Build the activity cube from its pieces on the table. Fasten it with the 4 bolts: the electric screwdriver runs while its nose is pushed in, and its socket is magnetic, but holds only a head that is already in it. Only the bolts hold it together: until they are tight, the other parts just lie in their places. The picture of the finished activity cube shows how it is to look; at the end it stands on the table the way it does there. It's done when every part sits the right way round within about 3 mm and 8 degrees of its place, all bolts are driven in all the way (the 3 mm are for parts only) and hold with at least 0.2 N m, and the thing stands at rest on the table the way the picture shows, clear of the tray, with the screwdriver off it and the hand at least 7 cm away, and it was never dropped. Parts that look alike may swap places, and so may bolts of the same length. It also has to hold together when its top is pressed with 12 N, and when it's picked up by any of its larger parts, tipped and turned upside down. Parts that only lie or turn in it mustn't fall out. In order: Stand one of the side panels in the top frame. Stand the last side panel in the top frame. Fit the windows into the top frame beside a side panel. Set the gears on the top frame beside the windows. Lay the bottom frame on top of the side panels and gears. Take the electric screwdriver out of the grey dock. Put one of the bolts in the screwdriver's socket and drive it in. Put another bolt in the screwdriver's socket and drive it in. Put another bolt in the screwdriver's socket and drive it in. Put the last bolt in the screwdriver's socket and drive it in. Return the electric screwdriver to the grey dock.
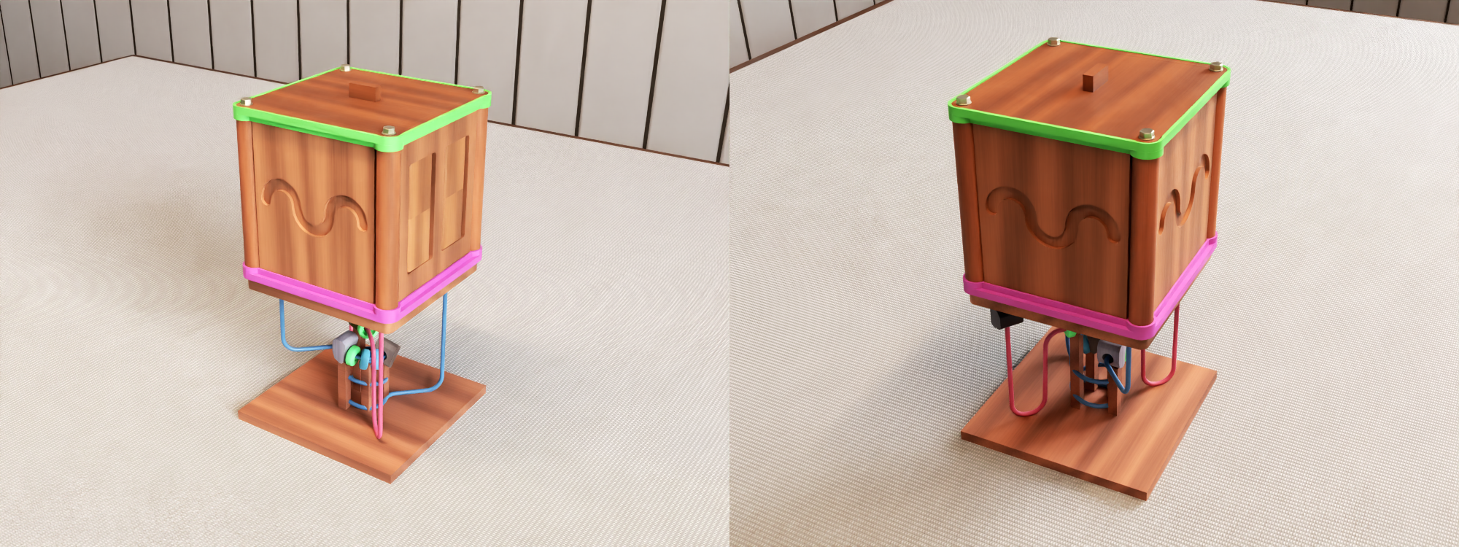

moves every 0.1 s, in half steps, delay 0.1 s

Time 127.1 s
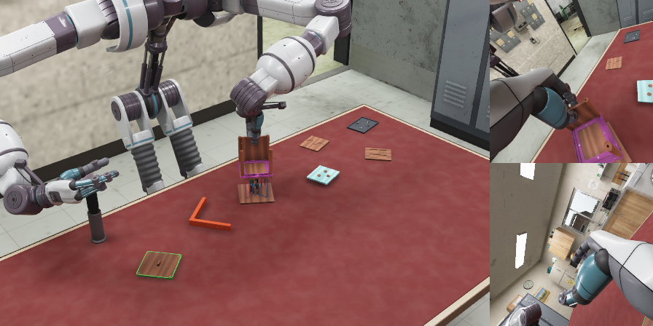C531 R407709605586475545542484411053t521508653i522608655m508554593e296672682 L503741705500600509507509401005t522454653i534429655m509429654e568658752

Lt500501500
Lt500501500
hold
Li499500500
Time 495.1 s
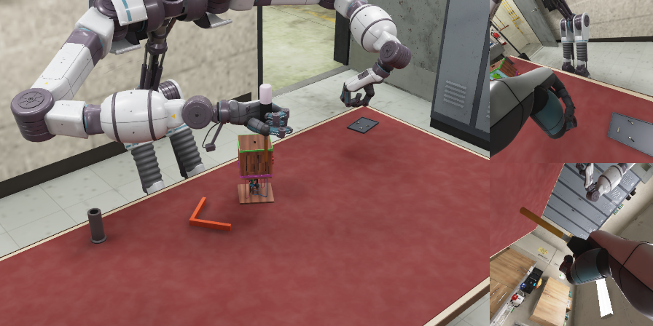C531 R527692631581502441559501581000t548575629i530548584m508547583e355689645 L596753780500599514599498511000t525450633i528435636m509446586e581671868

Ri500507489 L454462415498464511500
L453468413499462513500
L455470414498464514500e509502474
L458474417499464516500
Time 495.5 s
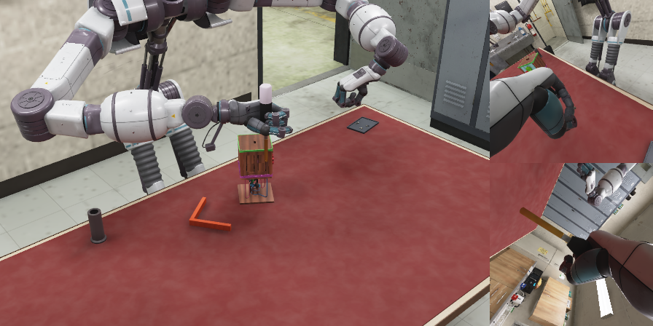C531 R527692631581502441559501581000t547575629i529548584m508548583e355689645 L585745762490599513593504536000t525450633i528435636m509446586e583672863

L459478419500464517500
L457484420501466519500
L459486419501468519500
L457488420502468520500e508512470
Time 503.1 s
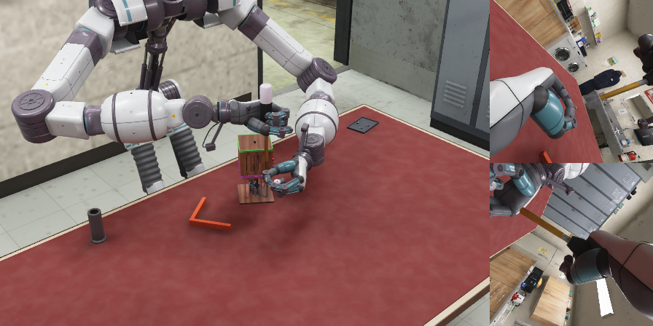C531 R527692631580502441559501580000t547575629i529548584m508548583e355690645 L511744642409499458459484590000t525450633i528435636m509446586e563731801

R497500500501502502500 L500454500
L498474501
L500486500
L500494500
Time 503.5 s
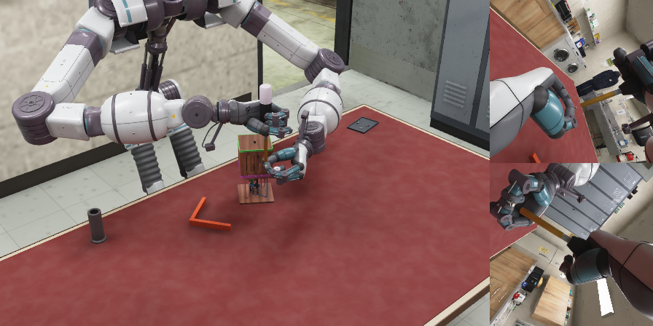C531 R527693630580502440560501580000t547575629i529548584m508548583e355692646 L511734642409499458459484590000t525450633i528435636m509446586e569723801

hold
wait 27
Rm500508489
R501502502
R501506502
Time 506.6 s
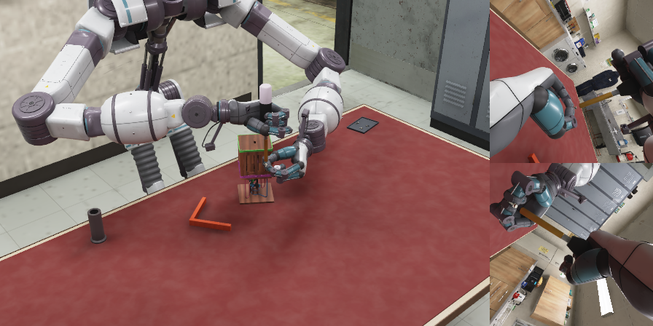C531 R527692630580502440560501580000t547575629i529548584m508547583e355692646 L511734642409499458459484590000t525450633i528435636m509446586e569723801

R500506500
R500504500
R500502500
R498502501
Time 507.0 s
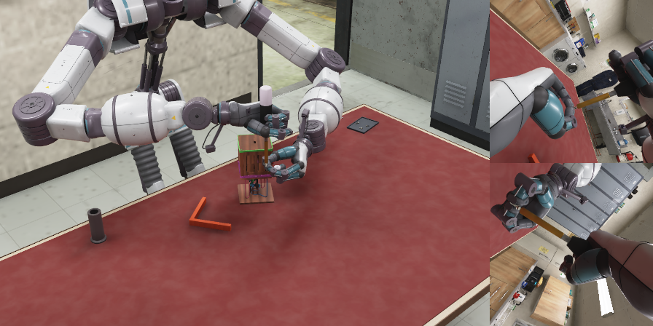C531 R527694630580502440560501580000t547575629i529548584m508547583e355693646 L511734642409499458459484590000t525450633i528435636m509446586e569722801

R498504501
hold
R501504502
R501504502
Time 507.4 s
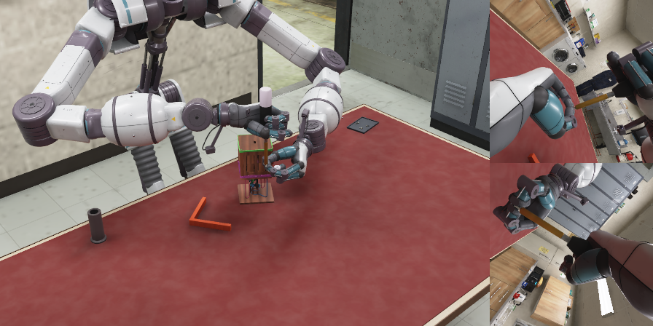C531 R527695630580502440560501580000t547575629i529548584m508547583e355693646 L511734642409499458459484590000t525450633i528435636m509446586e569723801

R500498500
hold
hold
hold
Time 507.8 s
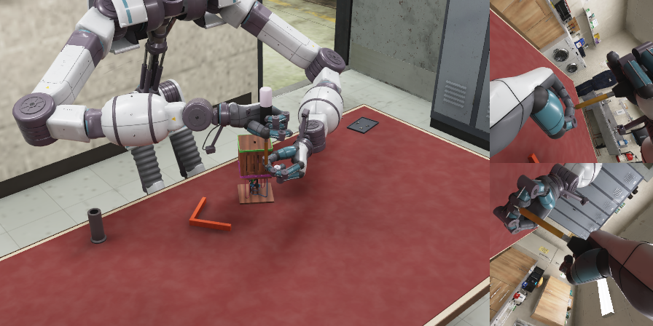C531 R527695630580502440560501580000t547575629i529548584m507547583e355693646 L511734642409499458459484590000t525450633i528435636m509446586e569723801

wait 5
Lm500500499
Rm500508490 Lm500500497
Lt500496498
Lt500497498i500502499
R498494501
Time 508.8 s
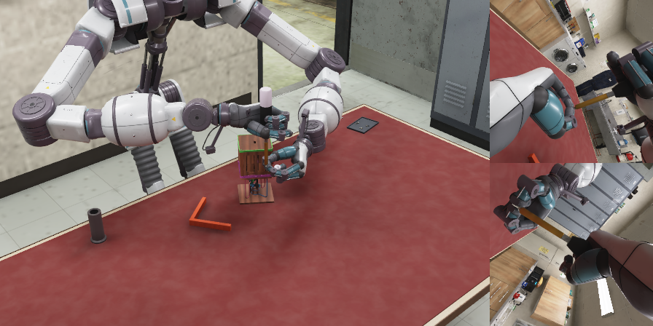C531 R527695630580502440560501580000t547575629i529548584m507548583e355693646 L511734642409499458459484590000t525450633i528435636m509446584e569723801

R498490501
R501488502 Li500501499m500500501
R501488502 Lm500500502
R501488502
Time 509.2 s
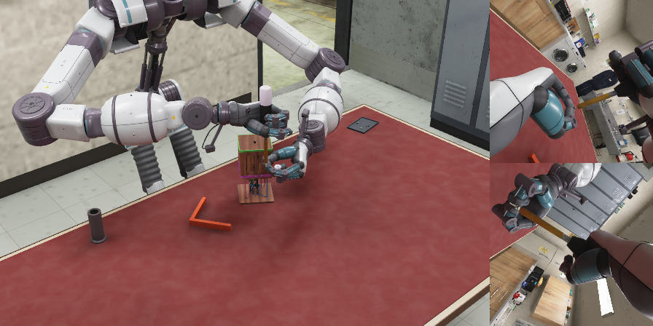C531 R527693630580502440560501580000t547575629i529548584m507548583e355692646 L511734642409499458459484590000t524450633i528435636m509446583e569723801

R498492501 Lt500498499
Lm500500501
hold
Lm500500501
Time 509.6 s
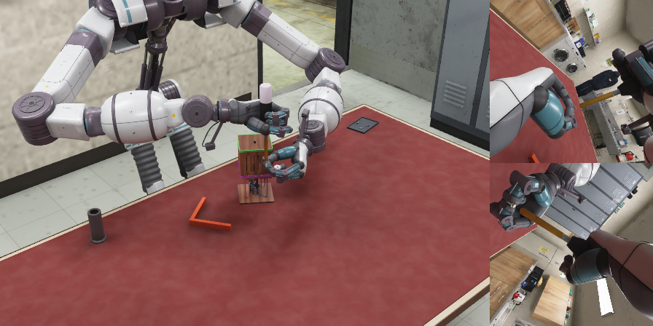C531 R527692631580502440560501580000t547575629i529548584m507548583e355692646 L511734642409499458459484590000t524450633i528435635m509446585e569723801

hold
hold
hold
hold
hold
Lm500500501
hold
Rm501508489
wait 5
Lt500497498i500502499
Lt501496498i501503499
hold
hold
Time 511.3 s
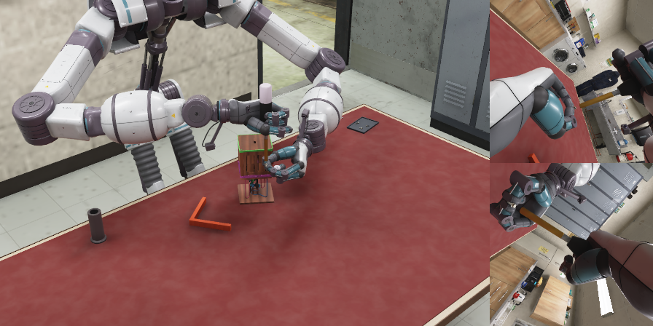C531 R527692631580502440560501580000t547575629i529548584m508547583e355692646 L511734642409499458459484590000t524450633i528435635m509446587e569723801

hold
Lt500496498
Rm500508490
hold
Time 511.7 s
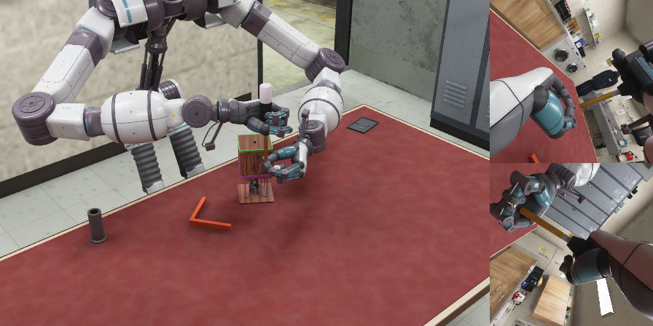C531 R527692631580502440560501580000t547575629i529548584m508547583e355692646 L511734642409499458459484590000t525450633i528435636m509446587e569723801

hold
hold
hold
hold
hold
hold
hold
hold
hold
Lt501496498
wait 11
R500500500
R500502500m500507489
R500506500
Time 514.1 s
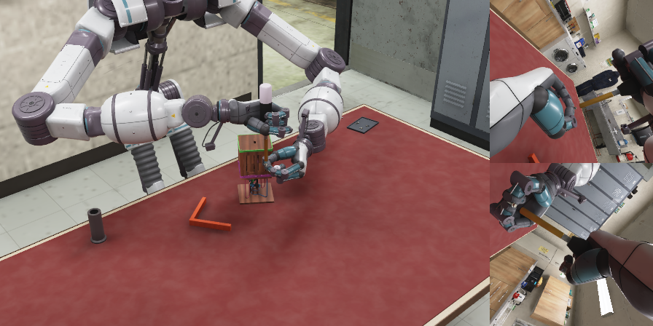C531 R527692630580502440560501580000t547575629i529548584m508548583e355692646 L511734642409499458459484590000t524450633i528435636m509446587e569723801

R500508500
R500506500
R500504503
R500502503
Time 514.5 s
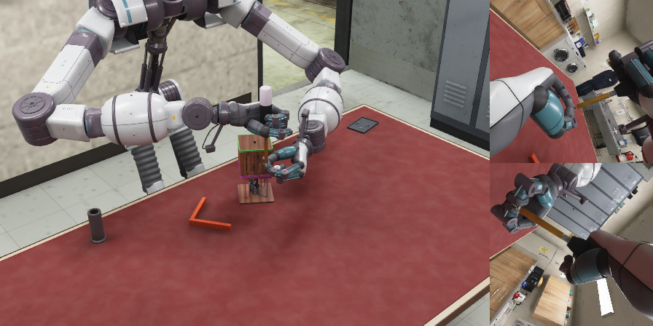C531 R527694630580502440560501580000t547575629i529548584m508547583e355692646 L511734642409499458459484590000t524450633i528435636m509446587e569723801

R498504501 Li500503499
R500504500
R500506500m500508490
R500504500
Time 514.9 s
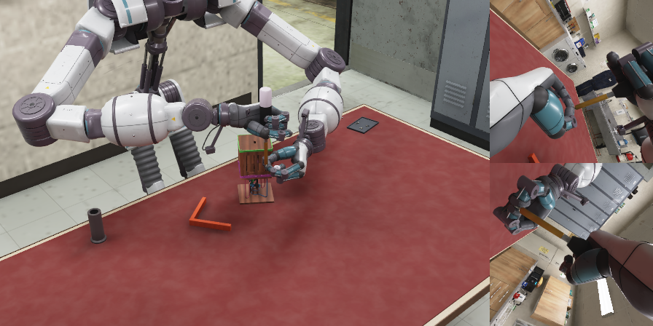C531 R527695630580502440560501580000t547575629i529548584m508547583e355693646 L511734642409499458459484590000t524450633i528435636m509446587e569723801

R500498500
hold
hold
hold
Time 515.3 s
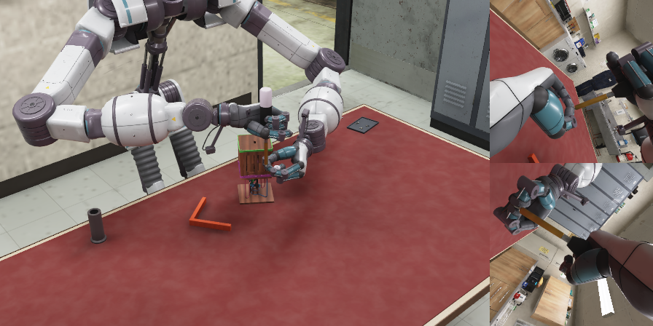C531 R527695630580502440560501580000t547575629i529548584m507547583e355693646 L511734642409499458459484590000t524450633i528435636m509446587e569723801

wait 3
Lm500500499
hold
Lm500500498
Lm500500497
hold
R498498501 Lt501497498i500502499m500499498
R498496501
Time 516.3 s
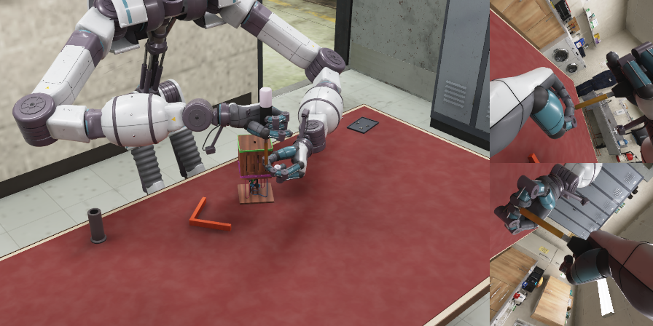C531 R527695630580502440560501580000t547575629i529548584m507547583e355693646 L511734642409499458459484590000t524450633i528435636m509446584e569723801

R500490500
R501488502 Lm500500501
R501488502 Lt501498499m500501502
R500488503
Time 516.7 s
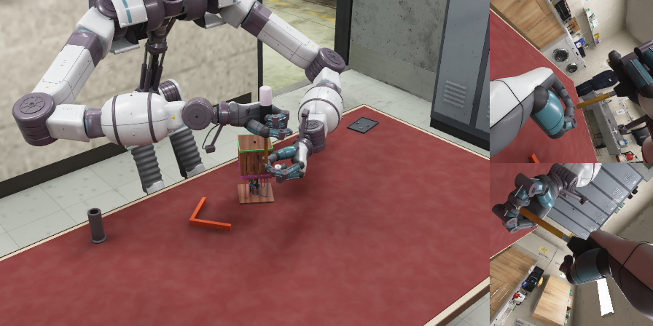C531 R527694630580502440560501580000t547575629i529548584m507547583e355693646 L511734642409499458459484590000t524450633i528435636m509445583e569722801

Lm500500502
Li500501499
hold
Lm500500501
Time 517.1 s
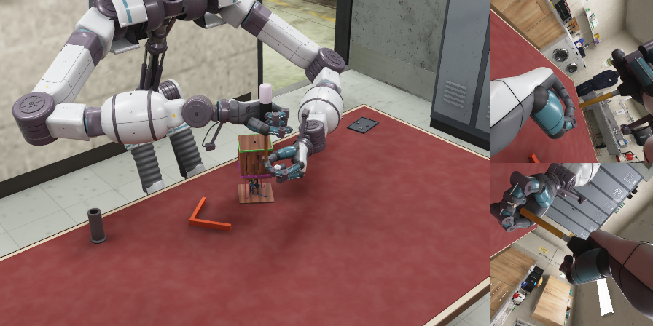C531 R527692631580502440560501580000t547575629i529548584m507547583e355692646 L511734642409499458459484590000t524450633i528435636m509445585e569723801

hold
R500498500
Ri500507490
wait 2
Rm501508490
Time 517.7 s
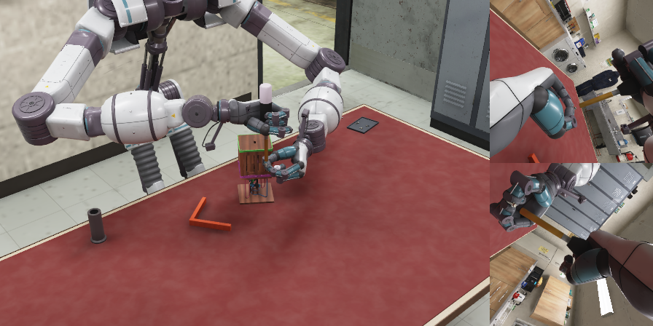C531 R527692631580502440560501580000t547575629i529549584m507548583e355692646 L511734642409499458459484590000t524450633i528435636m509445586e569723801

hold
Ri501506489
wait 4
Ri501506489
Lm500500501
Lt501496498i501503498
hold
hold
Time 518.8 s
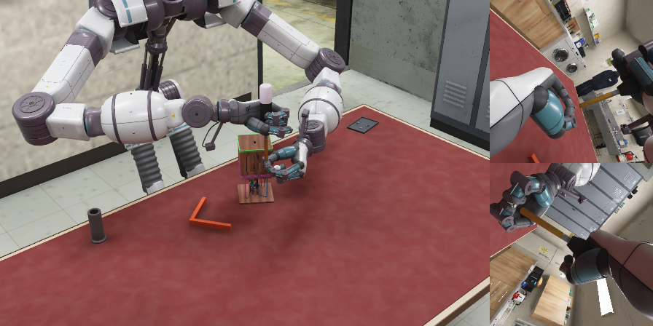C531 R527692631580502440560501580000t547575629i529549584m508548583e355692646 L511734642409499458459484590000t524450633i528435636m509445587e569723801

Lm500500499
hold
Rm500508489
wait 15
Rm500507489
hold
Li500503499
hold
hold
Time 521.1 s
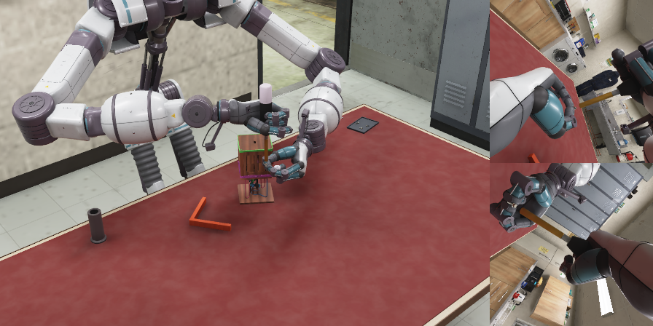C531 R527692631580502440560501580000t547575629i529548584m508547583e355692646 L511734642409499458459484590000t525450633i528435635m509445586e569723801

Ri501506488
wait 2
R498500501
R498504501
R500506500
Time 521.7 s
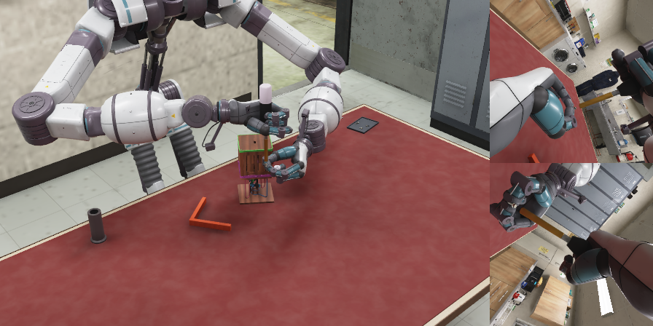C531 R527692631580502440560501580000t547575629i529548583m508547583e355692646 L511734642409499458459484590000t524450633i528435636m509445586e569723801

R500506500m500508490
R501504502
R500504503
R498502501
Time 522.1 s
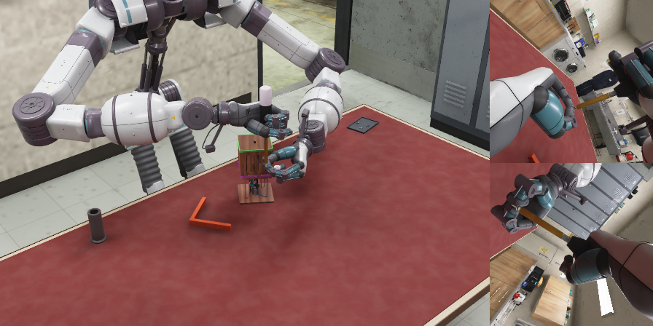C531 R527694631580502440560501580000t547575629i529548583m507547583e355693646 L511734642409499458459484590000t524450633i528435636m509445586e569723801

R498502501
R500504500i501506489
R500506500
R500506500
